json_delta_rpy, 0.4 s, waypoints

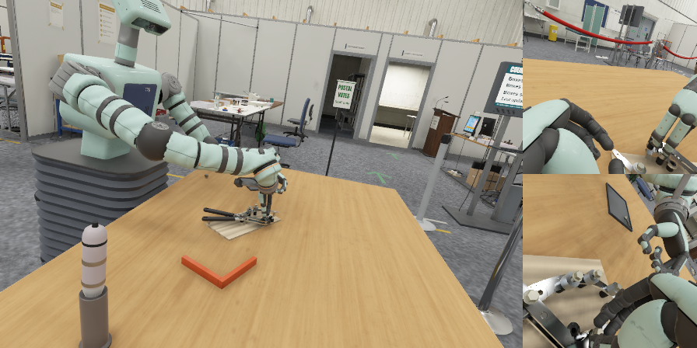R 621 -80 44, 11 -2 -99, 0 100 -2, 6, tips 13 31 104, 20 49 105, 5 49 105. L 615 40 73, -22 -84 -50, -97 25 0, 4, tips 14 -27 91, 15 -52 92, 5 -36 62. Base. Camera 739 -945 449, -16 94 -30, 97 21 14

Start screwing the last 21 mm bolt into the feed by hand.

{"right": {"position": {"x": 0.1, "y": -0.2, "z": 0.3}, "rotation": {"roll": 1.4, "pitch": -0.1, "yaw": -15.8}, "grip": 0.02, "thumb": {"thumb_x": 0.0, "thumb_y": 2.8, "thumb_z": -0.7}, "index": {"index_x": 0.0, "index_y": -1.9, "index_z": -0.1}, "middle": {"middle_x": -0.2, "middle_y": -1.1, "middle_z": -0.5}}, "left": {"grip": 0.06, "thumb": {"thumb_x": 0.0, "thumb_y": 0.1, "thumb_z": 0.0}, "index": {"index_x": 0.0, "index_y": -0.1, "index_z": 0.1}, "middle": {"middle_x": -0.1, "middle_y": -0.2, "middle_z": -0.2}}, "base": {"forward": 0.0, "left": -0.1, "turn_left": 0.0}}
